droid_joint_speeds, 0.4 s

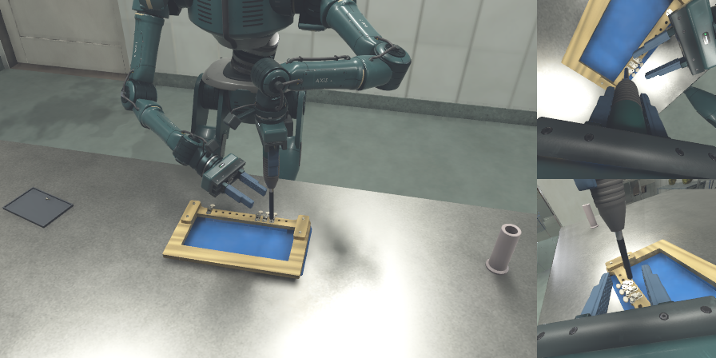R joints 27 8 -53 79 -103 26 -55, 473 152 81, 34 90 -27, 94 -35 1, 44. L joints 72 40 -70 94 77 -100 -15, 491 194 192, -1 1 -100, -91 -41 0, 35. Torso joints 410. Base. Camera 1361 393 832, -77 -18 -61, -23 97 0

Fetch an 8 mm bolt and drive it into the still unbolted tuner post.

[0.00, 0.00, 0.00, 0.00, 0.00, 0.00, 0.00, 0.60, -0.02, 0.00, -0.01, 0.01, -0.01, 0.01, 0.01, 0.99, 0.000, 0.000, 0.000, 0.000]
